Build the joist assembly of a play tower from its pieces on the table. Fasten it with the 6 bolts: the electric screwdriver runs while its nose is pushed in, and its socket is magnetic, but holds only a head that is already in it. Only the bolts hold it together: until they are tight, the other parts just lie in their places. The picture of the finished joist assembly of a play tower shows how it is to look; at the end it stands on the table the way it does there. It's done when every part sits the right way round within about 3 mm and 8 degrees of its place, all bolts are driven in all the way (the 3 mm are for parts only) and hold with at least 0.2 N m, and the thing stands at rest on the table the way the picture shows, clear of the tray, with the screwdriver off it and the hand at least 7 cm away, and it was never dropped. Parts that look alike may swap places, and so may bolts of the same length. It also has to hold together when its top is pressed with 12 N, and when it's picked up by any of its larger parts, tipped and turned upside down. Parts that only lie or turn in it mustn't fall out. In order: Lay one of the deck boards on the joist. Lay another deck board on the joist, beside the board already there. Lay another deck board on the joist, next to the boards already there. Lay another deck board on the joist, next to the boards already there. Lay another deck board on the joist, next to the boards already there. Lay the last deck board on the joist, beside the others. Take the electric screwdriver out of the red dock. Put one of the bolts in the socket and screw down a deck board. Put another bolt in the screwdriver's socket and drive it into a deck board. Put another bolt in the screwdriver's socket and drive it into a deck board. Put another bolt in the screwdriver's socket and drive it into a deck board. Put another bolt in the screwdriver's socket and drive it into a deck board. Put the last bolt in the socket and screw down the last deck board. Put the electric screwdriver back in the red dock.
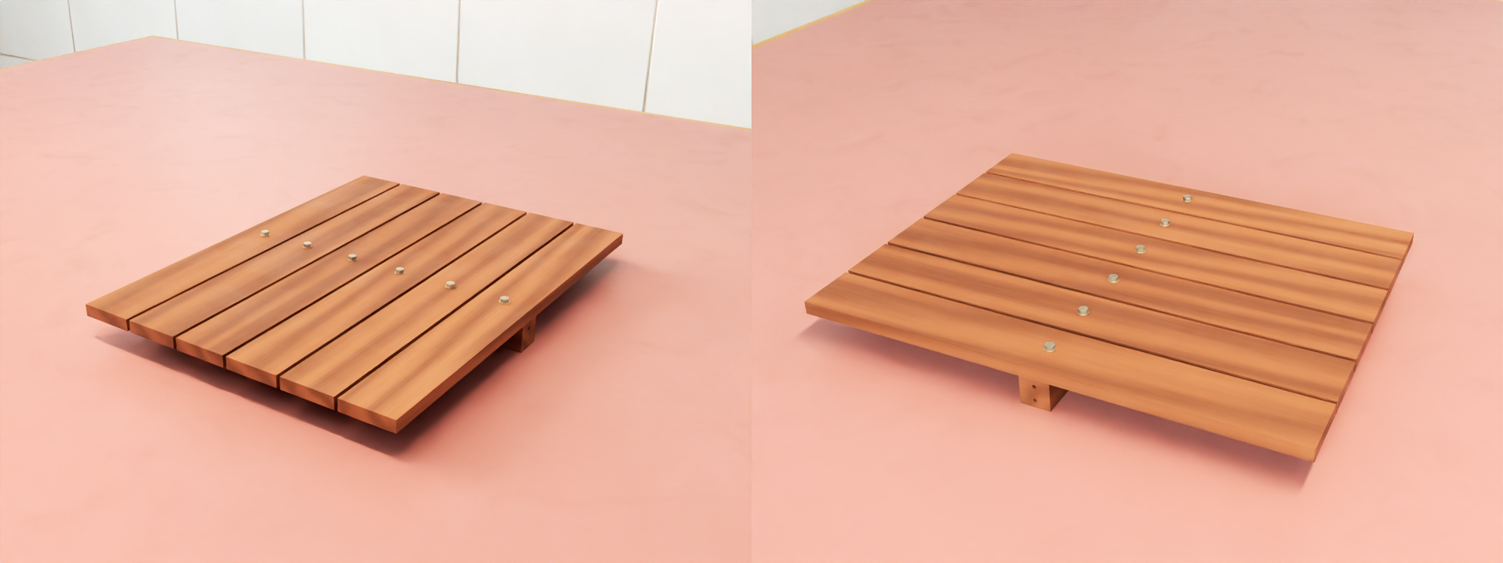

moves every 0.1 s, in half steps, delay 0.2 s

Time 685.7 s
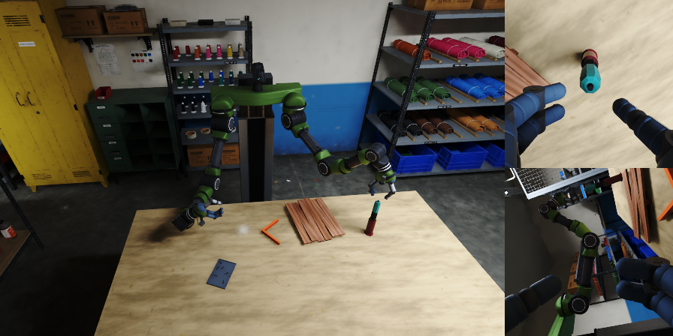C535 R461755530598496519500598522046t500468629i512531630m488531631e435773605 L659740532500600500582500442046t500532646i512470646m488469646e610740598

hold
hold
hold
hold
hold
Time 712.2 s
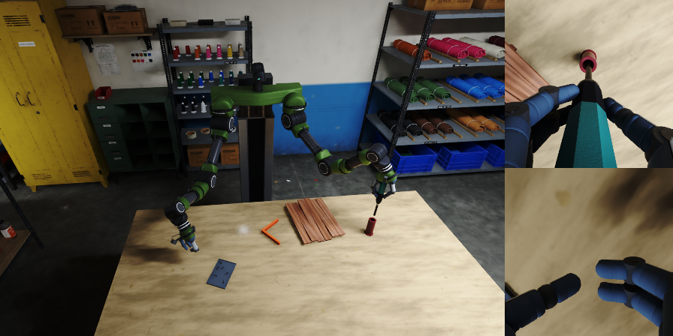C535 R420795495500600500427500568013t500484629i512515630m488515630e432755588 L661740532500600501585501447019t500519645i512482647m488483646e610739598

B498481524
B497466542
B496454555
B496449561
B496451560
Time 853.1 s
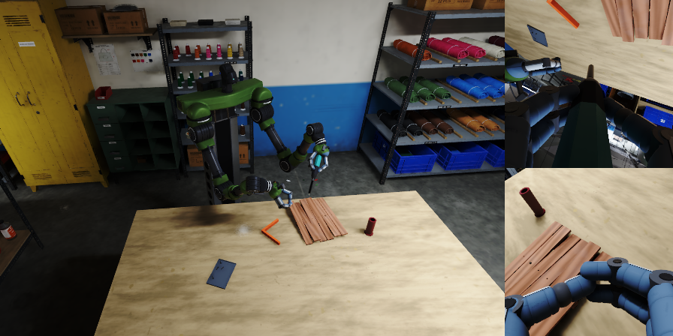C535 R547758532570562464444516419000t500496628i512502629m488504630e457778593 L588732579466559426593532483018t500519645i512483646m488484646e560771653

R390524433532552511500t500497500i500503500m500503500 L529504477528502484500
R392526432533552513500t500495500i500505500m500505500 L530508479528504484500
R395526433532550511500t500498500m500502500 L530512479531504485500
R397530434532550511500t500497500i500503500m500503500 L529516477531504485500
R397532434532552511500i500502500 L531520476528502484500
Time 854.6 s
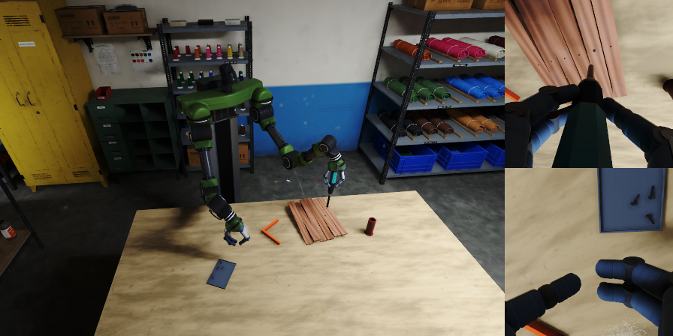C535 R479783489509598482407515533012t500484629i512514631m488514631e439775578 L609749564489598482599509487018t500519645i512483646m488484646e561750631

R426552451522536509500 L519536489517502490500
R442538466514526507500 L514526493513502494500
R465520481509516505500 L510514497
R483506493
L501498502499500498500
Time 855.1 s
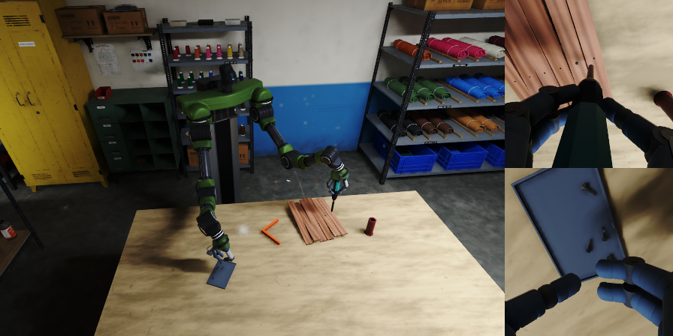C535 R462795478501600499419501558012t500484629i512514631m488514631e435769570 L614758560496600497599504486018t500519645i512483646m488484646e559747627

Lm500518492
hold
hold
hold
hold
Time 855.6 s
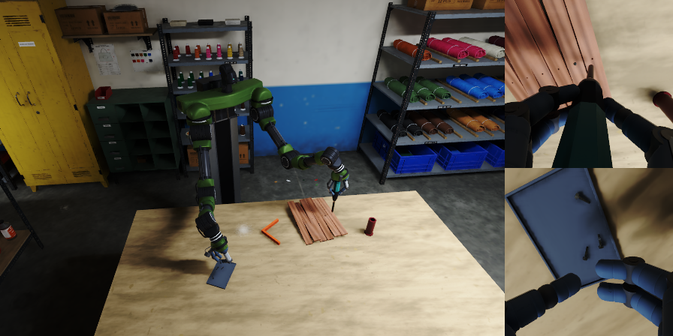C535 R461795477500600500420500560012t500484629i512514631m488514631e434768569 L614758560496600498599503486018t500519645i512483646m488484646e559747627

hold
hold
hold
hold
hold
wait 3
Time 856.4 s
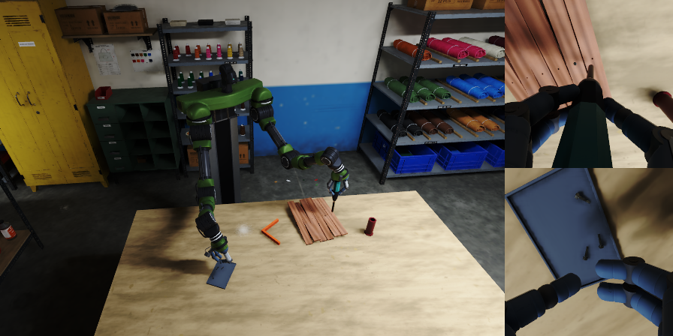C535 R461795477500600500420500560012t500484629i512514631m488514631e434768569 L614758560496600498599503486018t500519645i512483646m488484646e559747627

hold
hold
hold
hold
hold
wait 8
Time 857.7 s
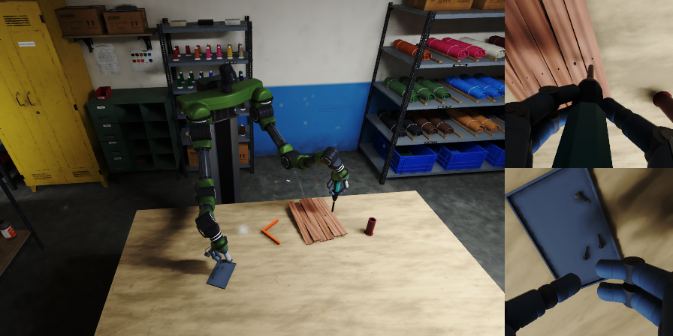C535 R461795477500600500420500560012t500484629i512514631m488514631e434768569 L614758560496600498599503486018t500519645i512483646m488484646e559747627

hold
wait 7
Lm500518493
hold
hold
hold
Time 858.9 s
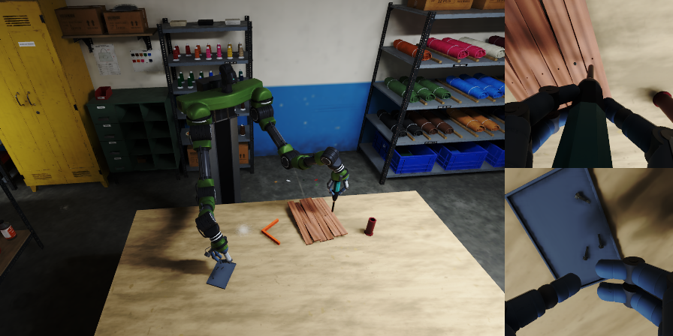C535 R461795477500600500420500560012t500484629i512514631m488514631e434768569 L614758560496600498599503486018t500519645i512483646m488483646e559747627

hold
hold
hold
hold
hold
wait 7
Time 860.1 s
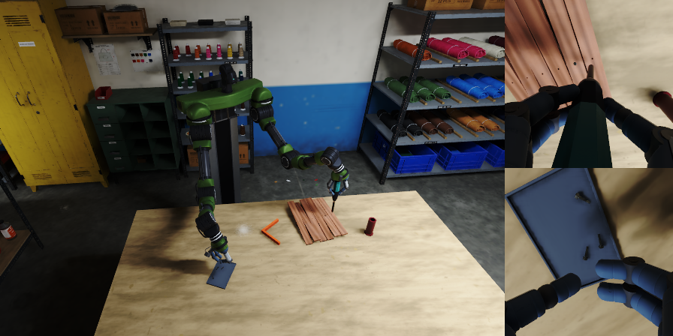C535 R461795477500600500420500560012t500484629i512514631m488514631e434768569 L614758560496600498599503486018t500519645i512483646m488483646e559747627

hold
hold
hold
hold
hold
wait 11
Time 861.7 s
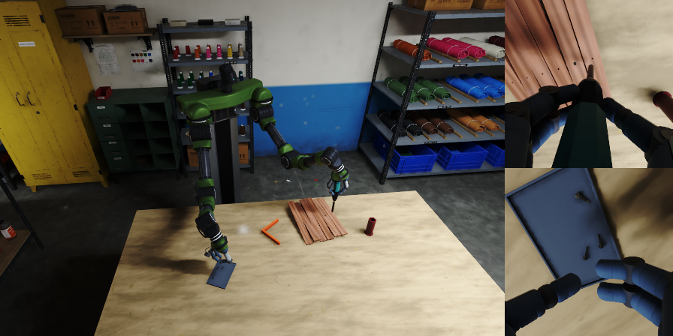C535 R461795477500600500420500560012t500484629i512514631m488514631e434768569 L614758560496600498599503486018t500519645i512483646m488483646e559747627

hold
hold
hold
hold
hold
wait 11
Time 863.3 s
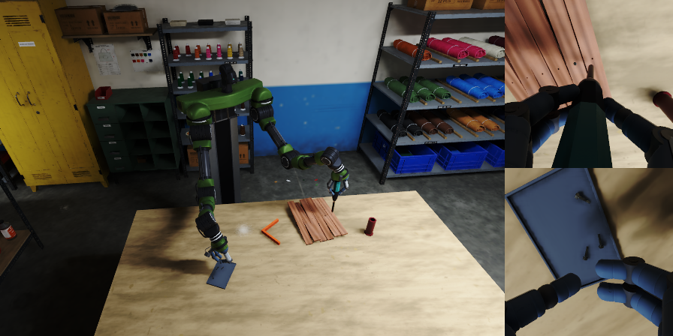C535 R461795477500600500420500560012t500484629i512514631m488514631e434768569 L614758560496600498599503486018t500519645i512483646m488483646e559747627

hold
hold
Lt500475488
hold
hold
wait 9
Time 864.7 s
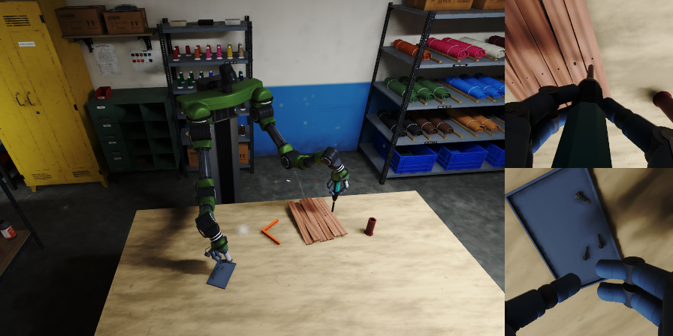C535 R461795477500600500420500560012t500484629i512514631m488514631e434768569 L614758560496600498599503486018t500518645i512483646m488483646e559747627

hold
hold
hold
hold
hold
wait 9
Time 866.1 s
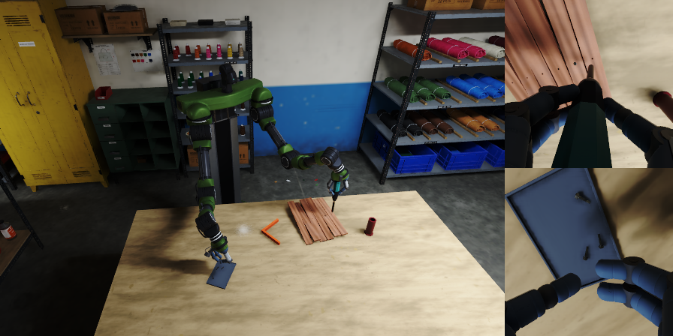C535 R461795477500600500420500560012t500484629i512514631m488514631e434768569 L614758560496600498599503486018t500518645i512483646m488483646e559747627

hold
L501500506
L503504510
L502506513
L502508513
L501508511
L503508510
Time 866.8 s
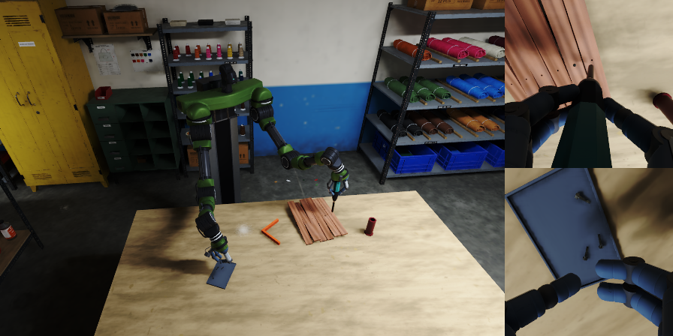C535 R461795477500600500420500560012t500484629i512514631m488514631e434768569 L614760561496600497599503486018t500518645i512483646m488483646e559748628

L502508508
L501508506
L500508504
L500506504m500519492
L498506505
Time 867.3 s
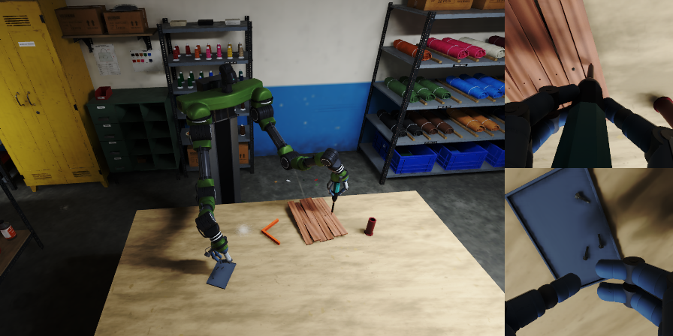C535 R461795477500600500420500560012t500484629i512514631m488514631e434768569 L615762563496600498599503486018t500518645i512483646m488483646e559750629

L498506505
L499506503
L499504503
L499506503
L499506503
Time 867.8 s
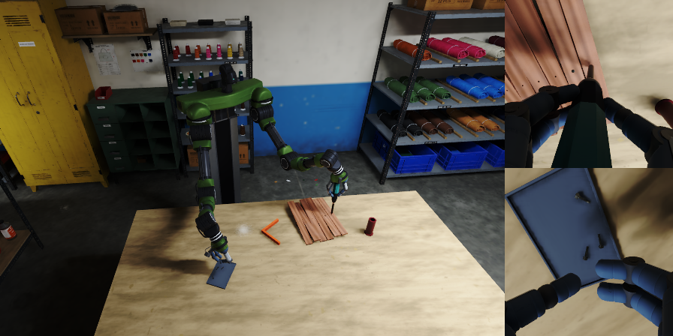C535 R461795477500600500420500560012t500484629i512514631m488514631e434768569 L615764563496600497599503486018t500518645i512483646m488483646e558751630

L499506503
L499504503
L499506503i500520492
L501498502
L501496502
Lt500476489
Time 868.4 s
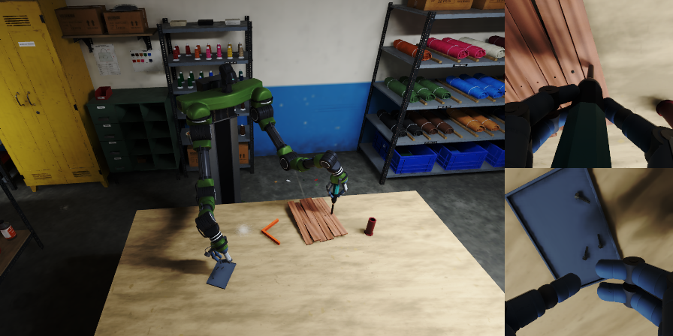C535 R461795478500600500420500560012t500484629i512514631m488514631e434768569 L614765563497600497599503486018t500518644i512483646m488483646e558752630

hold
hold
hold
hold
hold
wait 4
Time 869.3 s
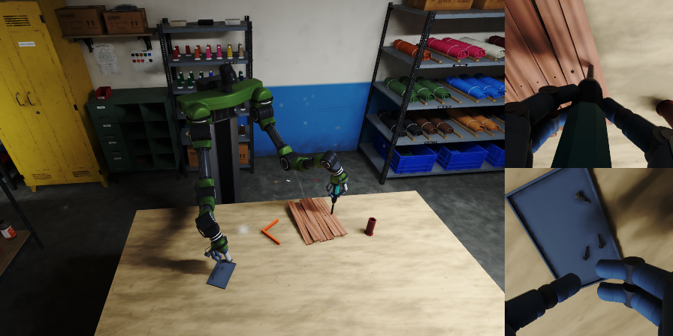C535 R461795477500600500420500560012t500484629i512514631m488514631e434768569 L615765563496600498599503486018t500518644i512483646m488483646e558752630

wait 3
L499498503
L499504503
L498510505
L498518505
L500522504
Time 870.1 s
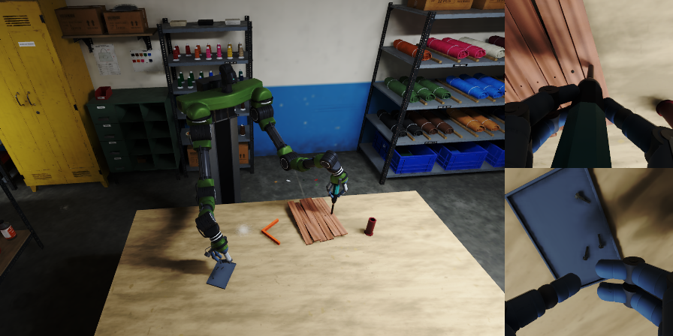C535 R461795477500600500420500560012t500484629i512514631m488514631e434768569 L615765563497600497599503486018t500518644i512483646m488483646e558752630

L499522503
L499522503
L500524504
L500524504
L500526504m500518493
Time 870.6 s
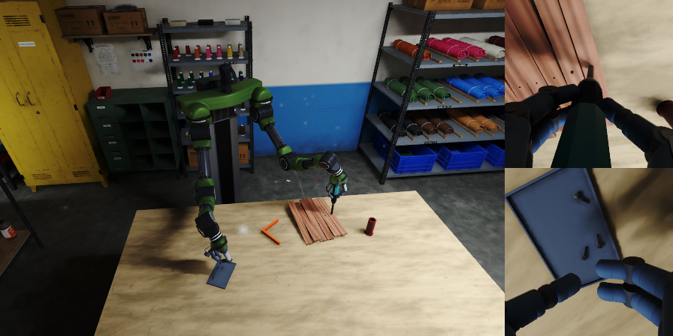C535 R460795478500600500420500560012t500484629i512514631m488514631e434768569 L614767563497600497599502486018t500518644i512483646m488483646e558753631

hold
hold
Lt500476489
L500526504
hold
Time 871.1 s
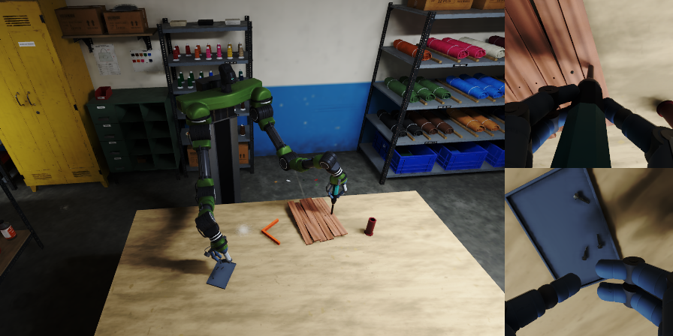C535 R460795478500600500420500560012t500484629i512514631m488514631e434768569 L614767563497600497599502486018t500518644i512483646m488483646e558753631

hold
hold
L499526503
hold
hold
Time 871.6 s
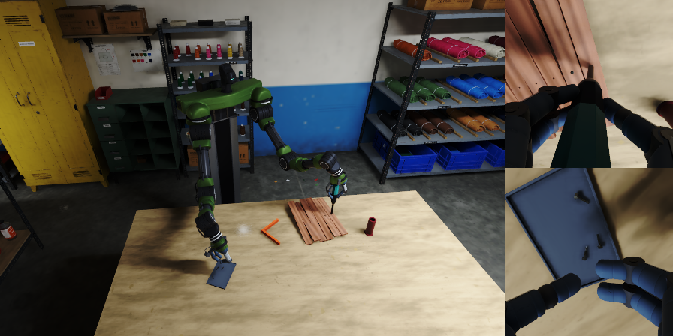C535 R460795478500600500420500560012t500484629i512514631m488514631e434768569 L614767563497600497599502486018t500518644i512483646m488483646e558753631

hold
hold
L500524504
hold
hold
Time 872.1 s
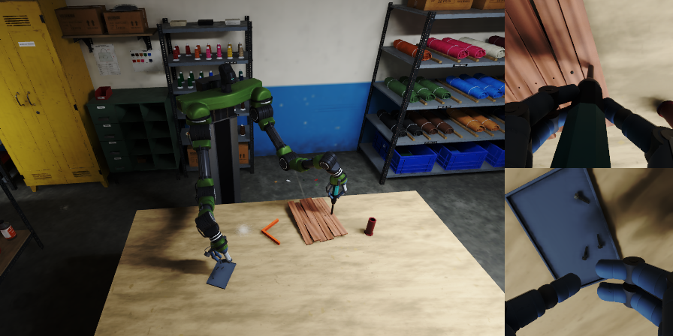C535 R460795478500600500420500560012t500484629i512514631m488514631e434768569 L614767563497600497599502486018t500518644i512483646m488483646e557753631

L500524504
hold
L500526504
hold
hold
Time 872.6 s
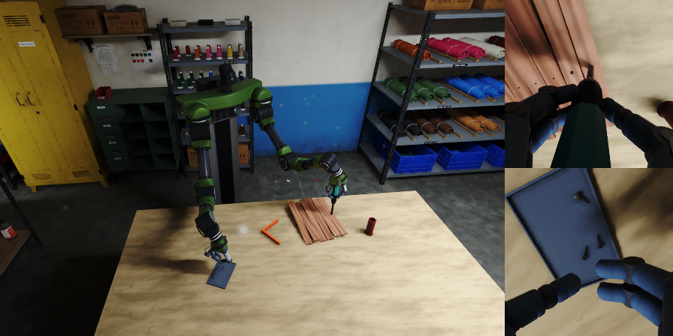C535 R460795478500600500420500560012t500484629i512514631m488514631e434768569 L614767563497600497599502486018t500518644i512483646m488483646e558753631

hold
L500526504
hold
hold
L499526503
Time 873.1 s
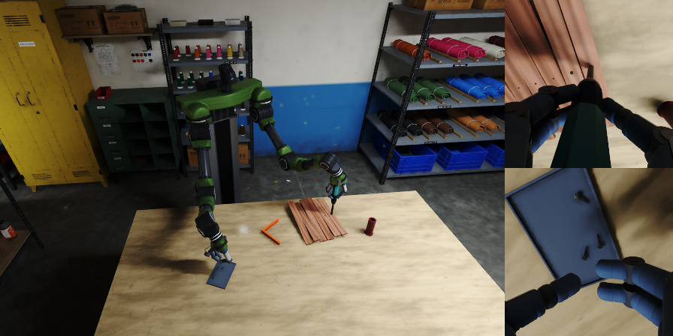C535 R460795478500600500420500560012t500484629i512514631m488514631e434768569 L614768563497600497599502486018t500518644i512483646m488483646e557753631

hold
hold
L500526504
hold
L500526504
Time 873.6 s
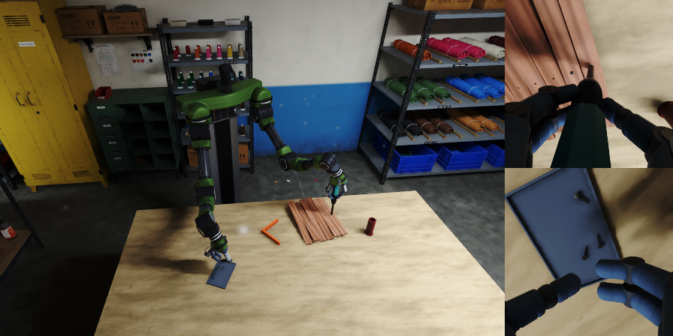C535 R460795478500600500420500560012t500484629i512514631m488514631e434768569 L614768563497600497599502486018t500518644i512483646m488483646e557753631

hold
hold
L498528505
hold
hold
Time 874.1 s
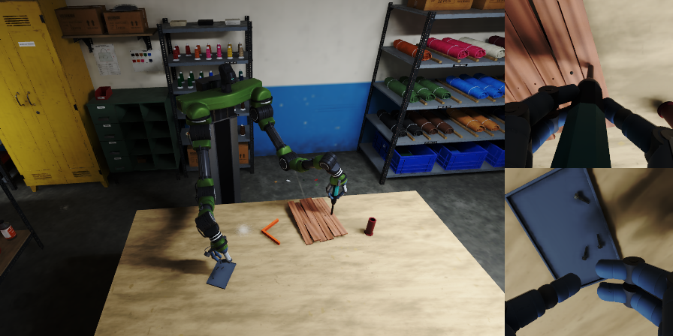C535 R460795478500600500420500560012t500484629i512514631m488514631e434768569 L614768563497600497599502486018t500518644i512483646m488483646e557753631

L499526503
hold
hold
L500528504
hold
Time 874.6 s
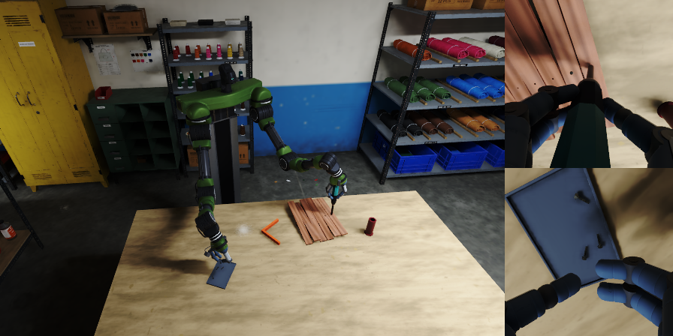C535 R460795478500600500420500560012t500484629i512514631m488514631e434768569 L614768563497600497599502487018t500518644i512482646m488483646e557753631

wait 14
L504526505501500506500
L512526507500500513500
L528528511497500526500
L540528514494500534500
L549530519491500542500
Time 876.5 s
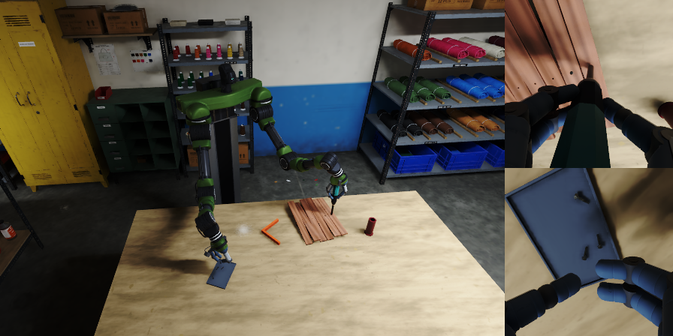C535 R460795478500600500420500560012t500484629i512514631m488514631e435768569 L615768563495600496599504486018t500518644i512482646m488483646e559753631

L551532518490500545500
L544528517492500539500
L534520515493500532500
L522504509
L511484504498500510500
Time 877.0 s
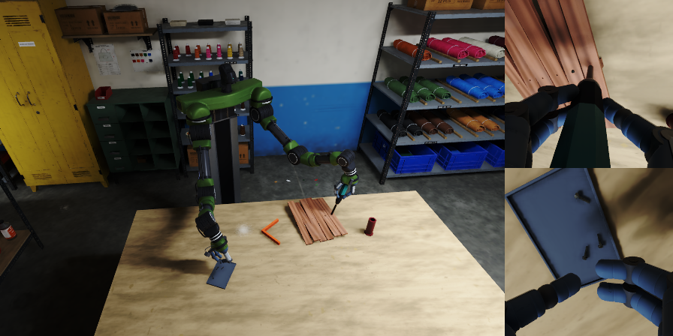C535 R461795478500600500420500560012t500484629i512514631m488514631e434768569 L625769565468594490594530485018t500518644i512482646m488483646e572742634

L504464498
L498454496
L498452496
L498470501m500520492
hold
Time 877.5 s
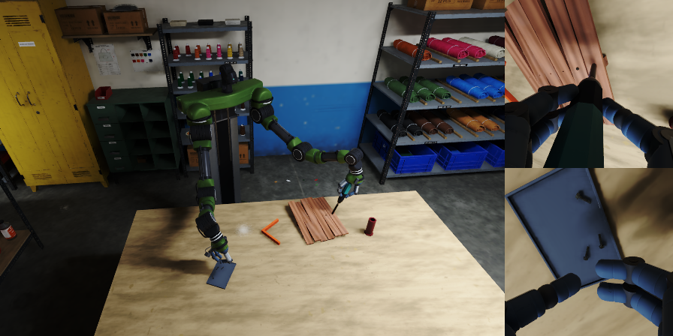C535 R461795477500600500420500560012t500484629i512514631m488514631e434768569 L628766565460591489591538485019t500518644i512482647m488482646e576736634

hold
Li500521491
hold
hold
hold
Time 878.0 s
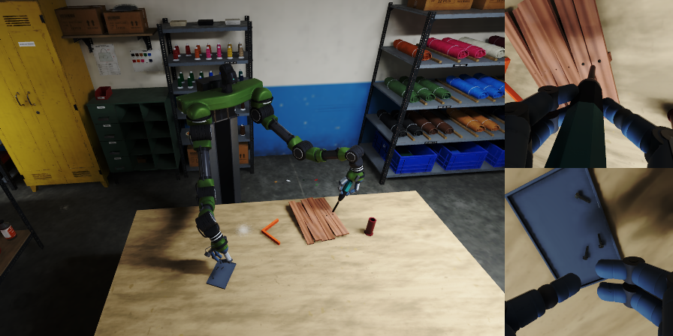C535 R461795477500600500420500560012t500484629i512514631m488514631e434768569 L628763565460591489591538485018t500518644i512482647m488483646e576734633

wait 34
Lm500520491
hold
hold
hold
hold
hold
hold
hold
hold
hold
hold
hold
hold
Li500522491
hold
hold
hold
hold
hold
hold
hold
hold
hold
hold
hold
hold
hold
hold
hold
Lt500477490
hold
hold
hold
hold
hold
hold
hold
hold
hold
hold
hold
hold
hold
hold
hold
hold
hold
R499496503
R499488503 L499486503
R499474503e501472497 L499472503e501470497
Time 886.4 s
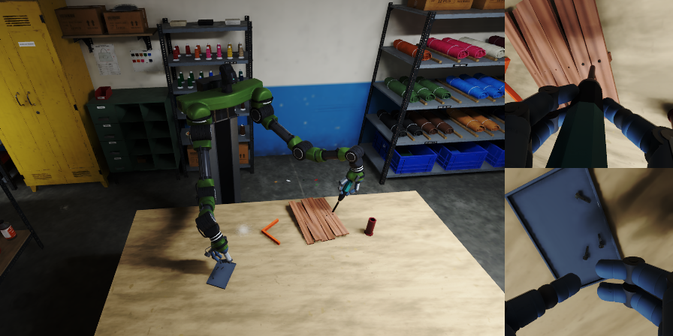C535 R461795477500600500420500560012t500484629i512514631m488514631e434768569 L628763565460591489591538485018t500518644i512482646m488483646e576734633

R499454503e501452497 L499452503e501450497
R499438503e502432499 L497436504e500432500
R499430503e502424499 L497428504e500424500
R499428503e502420499 L497428504e500422500
R498434501e500422500 L499432503e500424500
